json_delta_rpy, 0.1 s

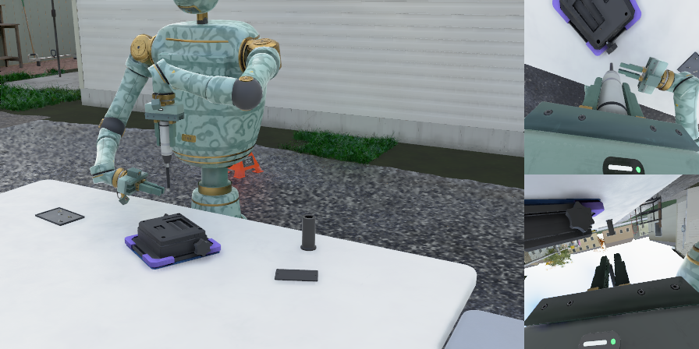R 340 17 121, -17 97 -20, -98 -18 0, 11. L 343 60 288, 1 0 -100, 17 -99 0, 34. Base. Camera 1791 1244 742, -83 -48 -29, -50 87 -1

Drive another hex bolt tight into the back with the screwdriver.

{"right": {"position": {"x": 2.8, "y": -18.5, "z": -2.2}, "rotation": {"roll": -2.0, "pitch": -2.2, "yaw": 2.0}}, "left": {"position": {"x": 9.7, "y": 13.7, "z": 0.0}, "rotation": {"roll": -0.1, "pitch": 0.0, "yaw": -6.1}, "grip": 0.00}}
